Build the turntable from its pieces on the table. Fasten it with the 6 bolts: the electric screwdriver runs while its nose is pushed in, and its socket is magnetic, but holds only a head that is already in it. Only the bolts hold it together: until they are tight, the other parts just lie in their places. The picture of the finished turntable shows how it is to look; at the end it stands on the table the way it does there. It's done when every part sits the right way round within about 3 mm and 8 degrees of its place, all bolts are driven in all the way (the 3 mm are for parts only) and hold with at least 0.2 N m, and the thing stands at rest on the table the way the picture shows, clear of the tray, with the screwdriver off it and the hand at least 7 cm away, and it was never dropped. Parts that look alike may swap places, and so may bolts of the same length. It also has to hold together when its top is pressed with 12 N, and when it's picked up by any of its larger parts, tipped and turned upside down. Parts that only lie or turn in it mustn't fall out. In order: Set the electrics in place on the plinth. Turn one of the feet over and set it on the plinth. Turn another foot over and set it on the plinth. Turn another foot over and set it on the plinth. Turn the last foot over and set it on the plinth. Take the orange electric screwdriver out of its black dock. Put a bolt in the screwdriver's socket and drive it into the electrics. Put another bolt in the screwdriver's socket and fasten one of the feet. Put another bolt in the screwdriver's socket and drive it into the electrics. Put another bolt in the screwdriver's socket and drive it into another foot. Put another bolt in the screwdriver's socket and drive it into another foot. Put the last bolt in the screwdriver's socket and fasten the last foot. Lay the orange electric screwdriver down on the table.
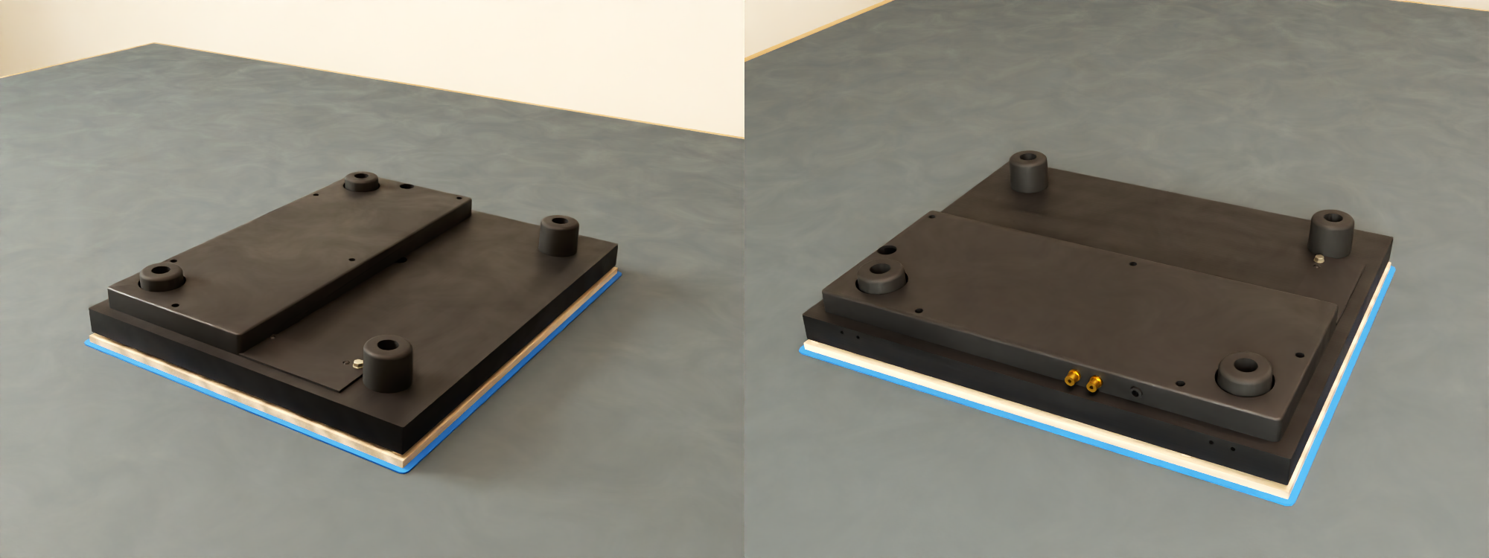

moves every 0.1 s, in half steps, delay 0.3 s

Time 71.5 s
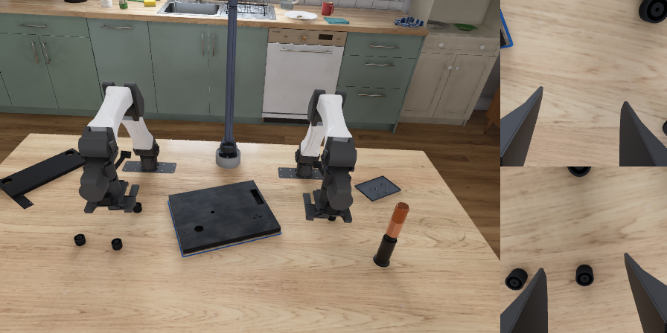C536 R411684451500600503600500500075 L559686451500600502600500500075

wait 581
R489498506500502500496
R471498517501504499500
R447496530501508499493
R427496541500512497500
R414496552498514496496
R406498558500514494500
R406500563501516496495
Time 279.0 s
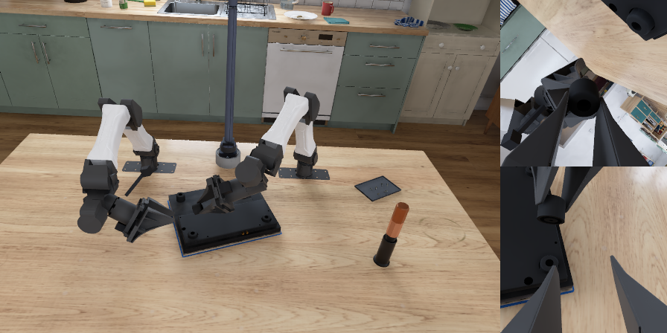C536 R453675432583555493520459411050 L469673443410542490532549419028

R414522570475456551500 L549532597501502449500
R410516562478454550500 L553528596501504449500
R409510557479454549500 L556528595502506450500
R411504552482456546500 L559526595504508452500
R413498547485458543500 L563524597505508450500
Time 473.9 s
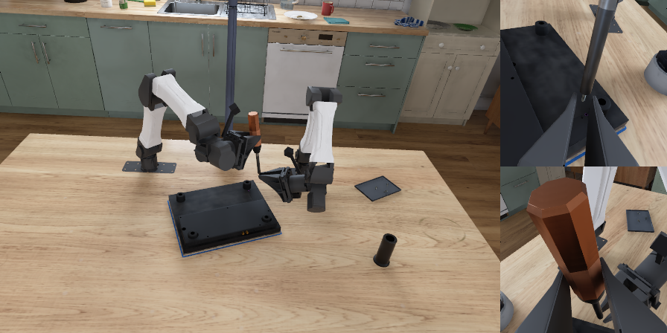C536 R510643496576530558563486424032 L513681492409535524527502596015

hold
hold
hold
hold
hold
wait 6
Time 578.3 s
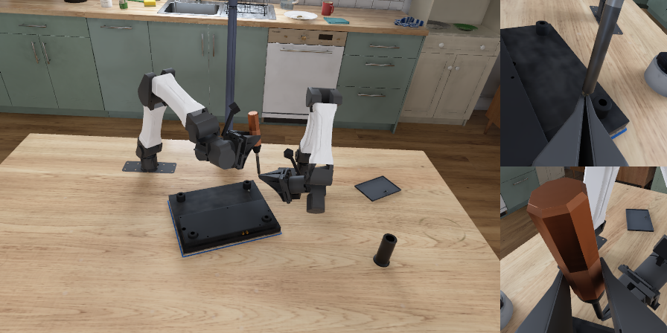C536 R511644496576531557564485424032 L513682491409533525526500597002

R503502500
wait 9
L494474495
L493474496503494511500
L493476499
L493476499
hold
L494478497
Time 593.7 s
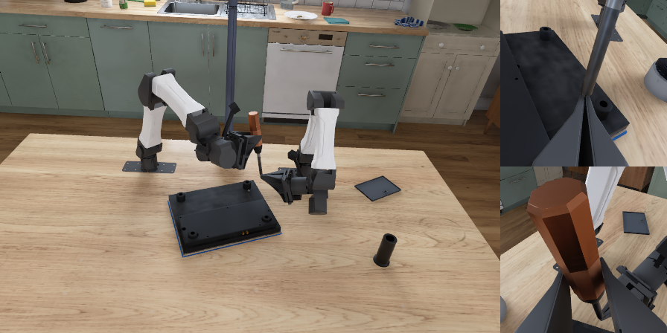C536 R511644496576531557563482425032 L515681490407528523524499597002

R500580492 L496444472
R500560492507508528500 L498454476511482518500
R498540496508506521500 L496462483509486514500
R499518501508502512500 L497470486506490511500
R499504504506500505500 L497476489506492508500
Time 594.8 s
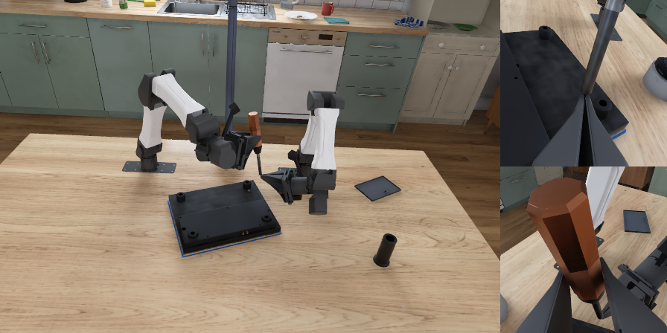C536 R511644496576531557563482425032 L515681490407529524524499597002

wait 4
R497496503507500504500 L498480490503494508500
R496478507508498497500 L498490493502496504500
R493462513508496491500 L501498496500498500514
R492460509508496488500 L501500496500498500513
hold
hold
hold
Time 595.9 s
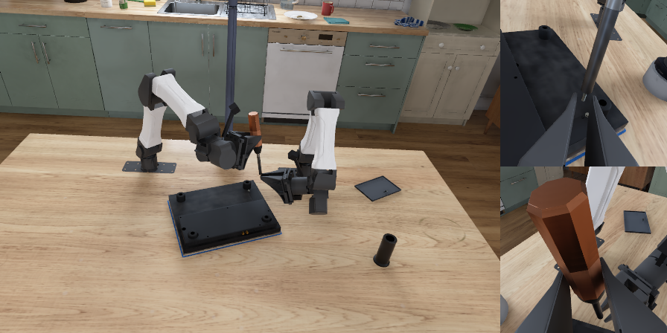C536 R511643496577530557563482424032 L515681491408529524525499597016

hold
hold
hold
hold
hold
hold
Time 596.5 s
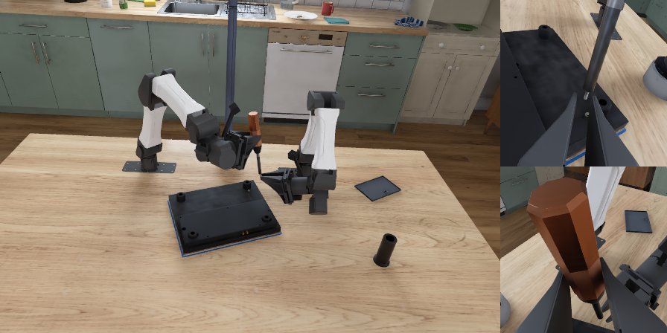C536 R511644496576530557563484424032 L515681490407529524525499597015

hold
hold
hold
hold
hold
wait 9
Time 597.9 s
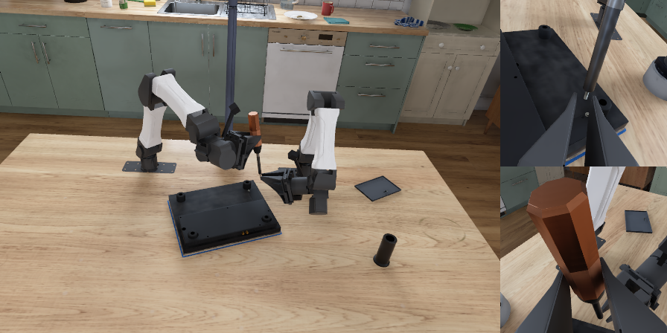C536 R511644496576530557563484424032 L515681490407529524525499597015

hold
hold
hold
hold
hold
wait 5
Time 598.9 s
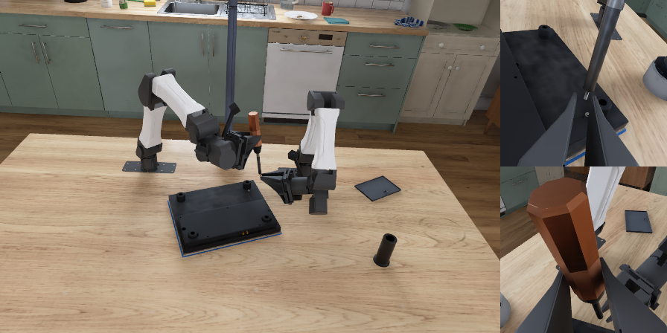C536 R511644496576530557563484424032 L515681490407529524525499597015

hold
hold
hold
hold
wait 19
R494458503505496488500 L507498495
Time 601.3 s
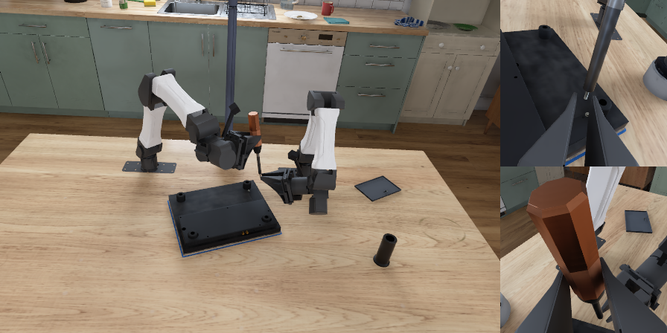C536 R511644496576530557563484424032 L515681490407529524525499597015

R497450492505498488500 L522500493500500500500
R506454470505500488500 L545508493496502496500
R516468444507504493500 L569518496487506488500
R524482424508508497500 L588526505478512480500
R528488414510510498500 L601532514473516473500
R525488414510510498500 L608534521473518470500
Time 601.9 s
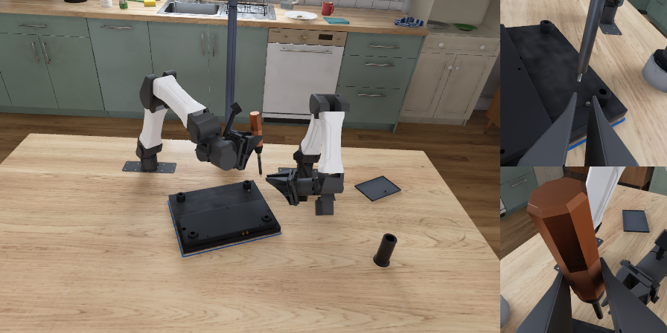C536 R512642491577531556562486423032 L521682489408532524525501597015

R521486421510508498500 L610534525473518470500
R514484434508506497500 L611532524473518470500
R509482449508506494500 L611530521475518468500
R509480467 L614528518473518467500
R511480485 L614524515472518469500
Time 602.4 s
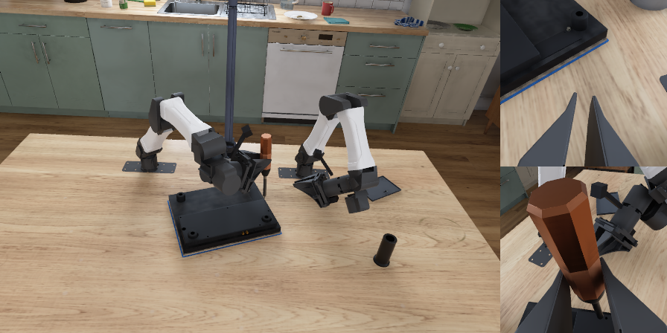C536 R519649470579536550555495417032 L547691494423558526540514590015

R511476497 L615520517476518470503
R506474500 L616518522479518470500
R503470503501496487500 L613514525480518468497
R503470506 L614512527482516467500
R503468506 L616510525483516468500
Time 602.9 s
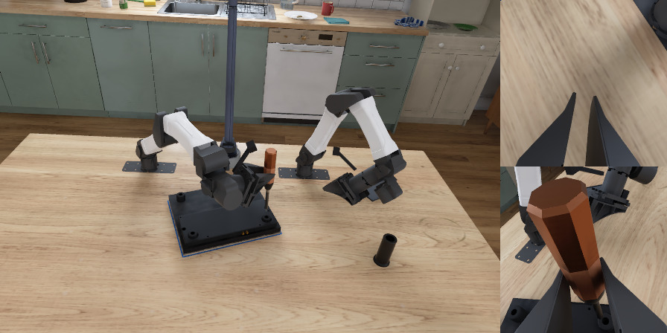C536 R522655463579537548552499415032 L575697498445581521558519579018

L616510522482516470500
L617508521482518470500
L618506519482518470500
L613504520485516472500
L607502523488514472500
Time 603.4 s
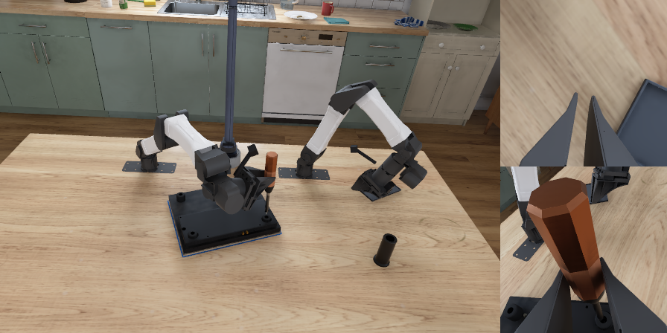C536 R522657462579537549553500415032 L603701504471595513574513566013

L596500523490512475500
L576498521492510479500
L557500518495508485500
L539506517498506490500
L525512512500504494500
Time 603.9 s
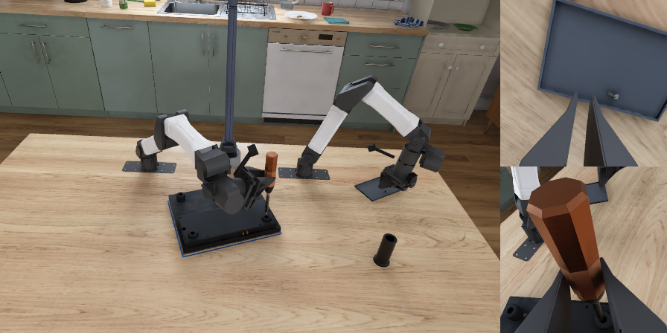C536 R522657462579537549553500415032 L629701509496600504583501555013

L513516507
L503518503
L500516503
L499512504
hold
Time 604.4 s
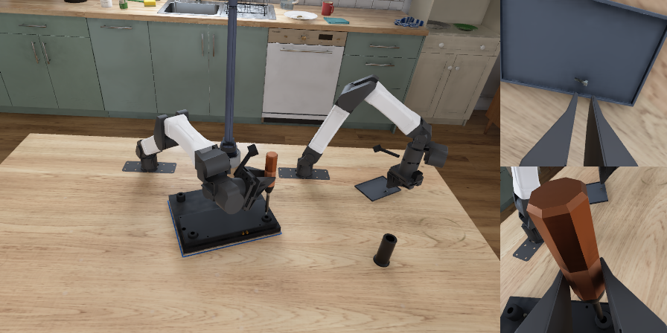C536 R522657462579537549553500415032 L636703512503600502585497552013

hold
hold
hold
hold
hold
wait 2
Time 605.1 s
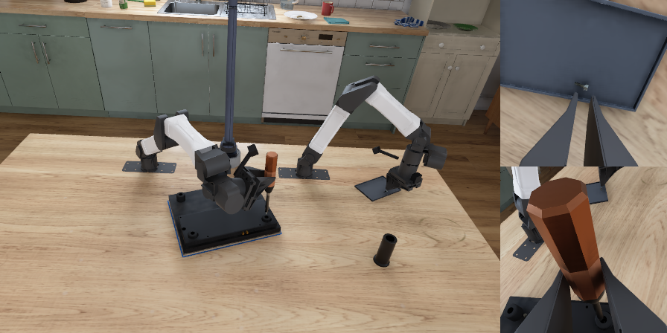C536 R522657462579537549553500415032 L636704512503600502585497552013

hold
hold
hold
hold
hold
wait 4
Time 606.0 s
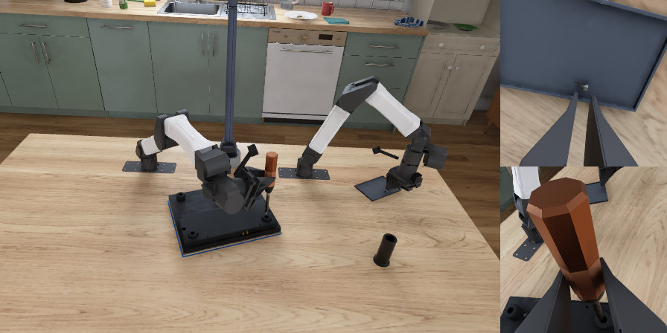C536 R522657462579537549553500415032 L636704512503600502585497552013

hold
hold
hold
hold
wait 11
R502458507
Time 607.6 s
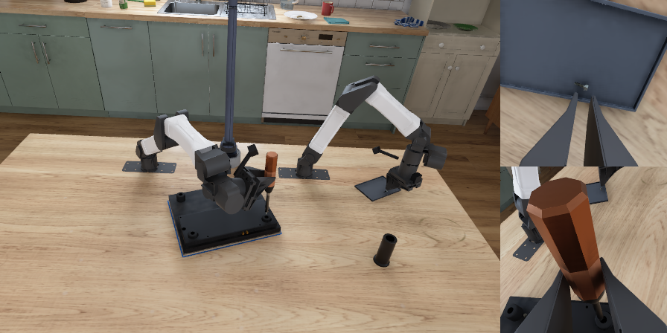C536 R522657462579537549553500415032 L636704512503600502585497552013

R503458506
R502462504
R500470506501496484500
R502476510
R500478508502494486500
R497472506
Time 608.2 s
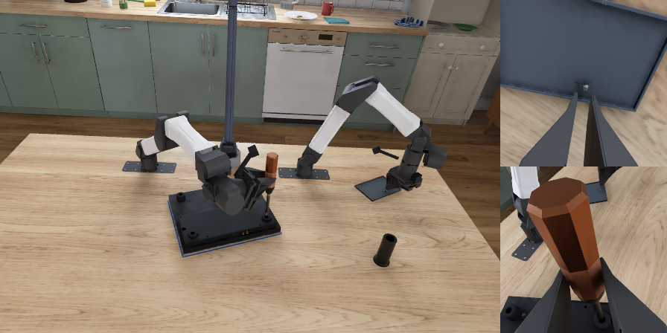C536 R522657462579537548552499415032 L636704512503600502585497552013

R502466510
R502462510
R497462506
R497458506
hold
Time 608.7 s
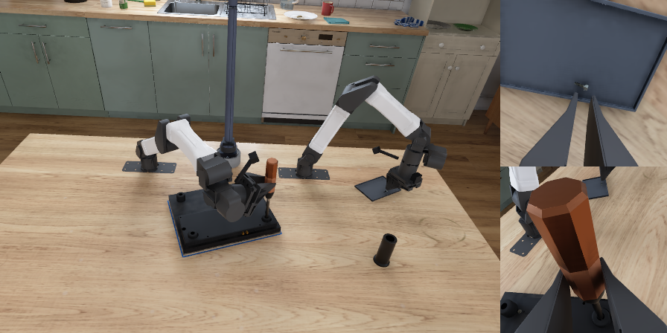C536 R523662462578538550554500416032 L636704512503600502585497552013

hold
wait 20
R498448509499496483500
R496448507498496482500
R497452506
R500462506502496483500
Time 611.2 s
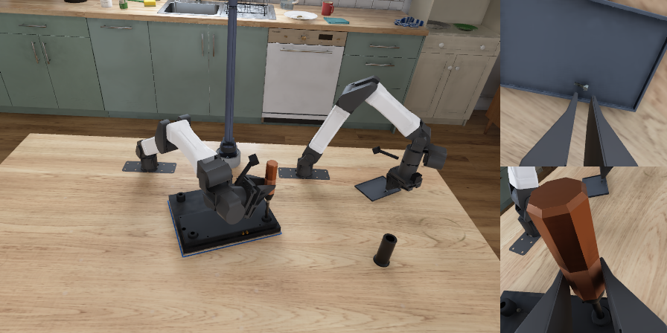C536 R523663462578538550554501416032 L636704512503600502585497552013

R499464507
hold
R500458506
R500456506
hold
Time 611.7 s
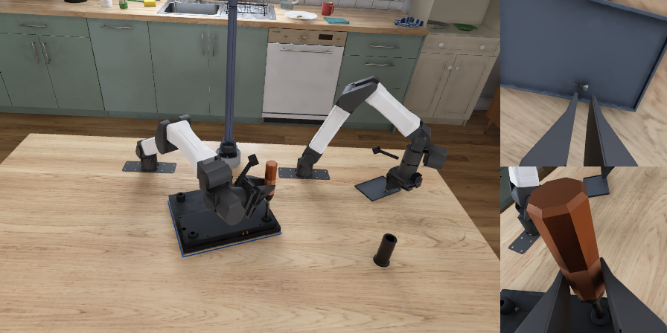C536 R522664462578537550554499416032 L636704512503600502585497552013

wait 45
R502456507
R503458508
R502458507
R502454507502496486500
R500466506500496489500
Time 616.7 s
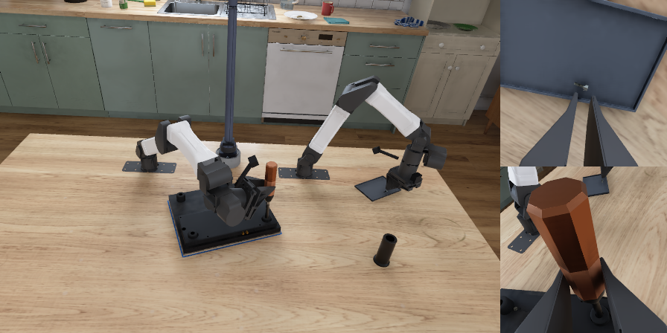C536 R523665462578537550554499416032 L636704512502600502585497552013

R502482504501498493500
R502504504500498500500
R500528500499500507500
R500556500499500516500
R496584496498502526500
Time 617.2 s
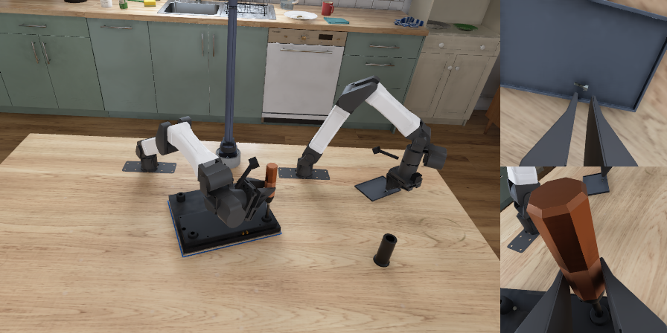C536 R523666462578538551555500416032 L636704512502600502585497552013

R494606497497502533500
R490624493497504538500
R490626493497504541500
R488626495
hold
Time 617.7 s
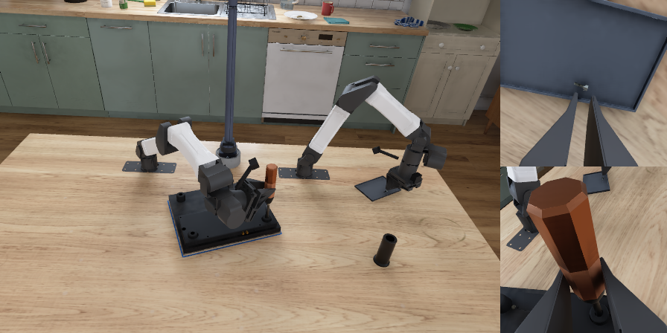C536 R523668462577539551555500417032 L636704512502600502585497552013

hold
hold
hold
R490620493
R490616493496504540500
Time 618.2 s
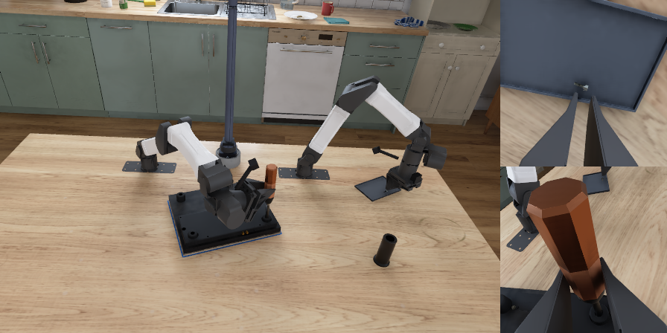C536 R523668462577539551555500416032 L636704512502600502585497552013

hold
R490620496
R490622496
hold
R490622493
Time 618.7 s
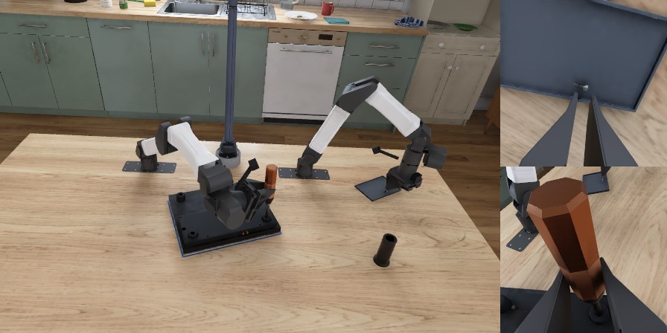C536 R523668462577539551555501416032 L636704512502600502585497552013

hold
hold
hold
hold
R490622493 L501504501500500500495
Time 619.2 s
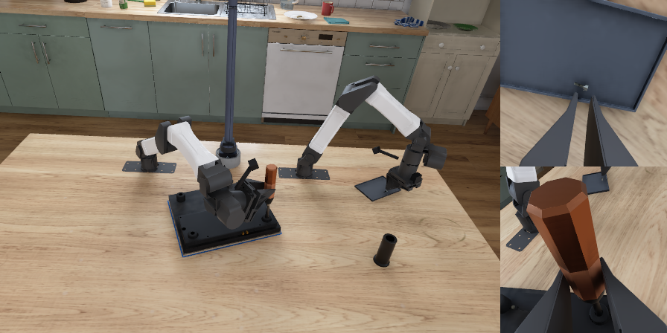C536 R523669462577539551555500416032 L636704512502600502585497552013

R488626492496504543500 L500508500
R490630493498502544500 L499514499500500500494
R490630493 L499516499
R488630495 L501514499
L501512499
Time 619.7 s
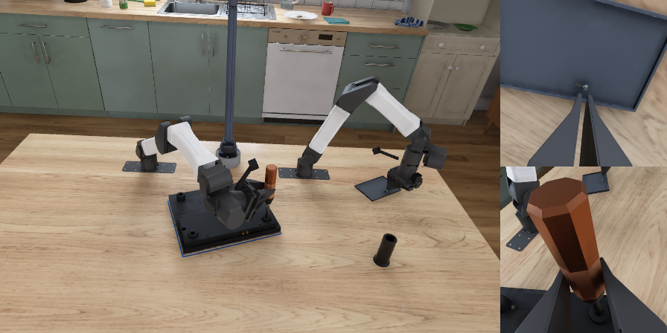C536 R523669462577539550555501416032 L636705512503600502586497552000

L499510499
R488632495 L497510500
L497510500
R486632492 L497508503
L497506506500500500500
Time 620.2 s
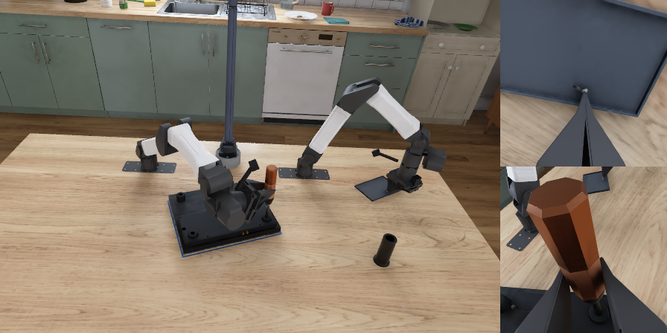C536 R523669462577539551555501417032 L636707511503600502585497552000

L495506509
L492506512
L489506515
R487634493 L488506516
L488506516
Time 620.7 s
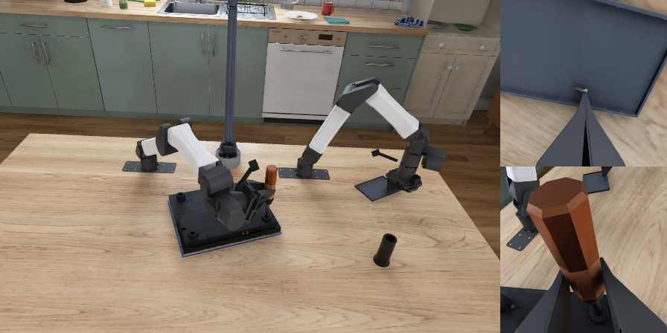C536 R523669462577539551555501417032 L636707512504600501585496552000

L488506516
L489506515
L491506513
L491506510
L493506507
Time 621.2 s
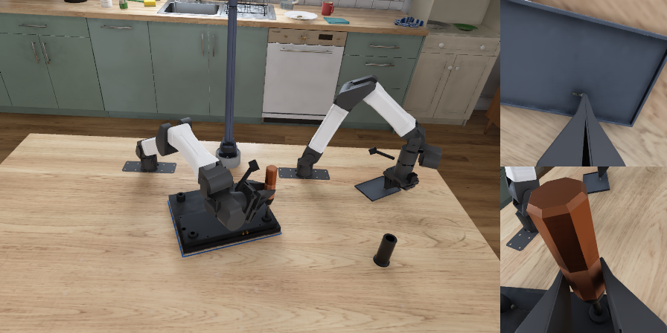C536 R523669462577539551555501417032 L635707515504600501585496552000

L494496503500502500500
L496484499500508500500
L494482500500518503500
L496486502500528503500
L499490499500540500500
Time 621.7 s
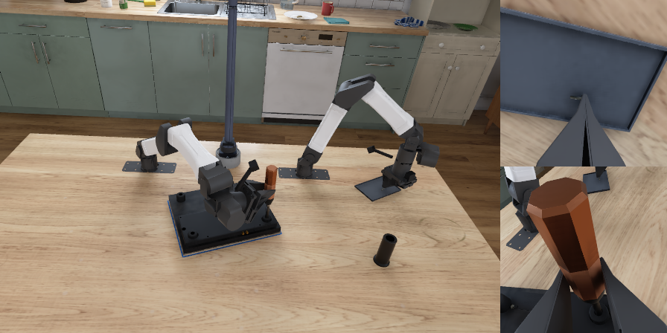C536 R523669462577539551555501417032 L633706517504600501586496551000

L503492497500548497514
L501494496500556497506
L498494496500562500505
L496494496501568501500
L497494494501568501504
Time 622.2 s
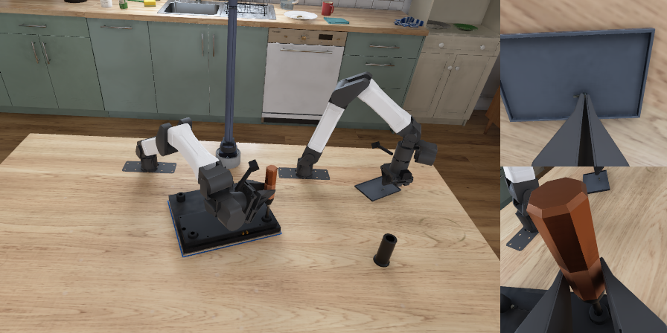C536 R523669462577539551555501417032 L633704517503600501597497522009

L497494494500566500500
L496494496501562501504
L496494496503556500500
L497494494503552500500
L497494494501544499500
